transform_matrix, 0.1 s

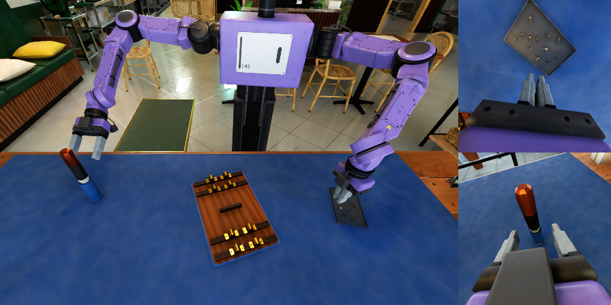R 530 -561 156, 87 1 -50, 1 -100 0, 70. L 554 273 79, 0 0 -100, 91 41 0, 9. Base. Camera 989 -58 634, -74 -5 -68, -9 100 2
right matrix: 0.499 0.011 0.866 0.530 0.009 -1.000 0.008 -0.561 0.866 0.004 -0.499 0.156; gripper: 0.070
left matrix: -0.415 0.910 -0.001 0.554 0.910 0.415 0.000 0.273 0.000 0.000 -1.000 0.079; gripper: 0.009
base: 0.000 0.000 0.000

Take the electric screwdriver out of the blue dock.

right matrix: 0.505 0.046 0.862 0.548 0.022 -0.999 0.041 -0.560 0.863 -0.002 -0.505 0.148; gripper: 0.062
left matrix: -0.415 0.910 -0.002 0.555 0.910 0.415 0.001 0.273 0.002 -0.002 -1.000 0.079; gripper: 0.010
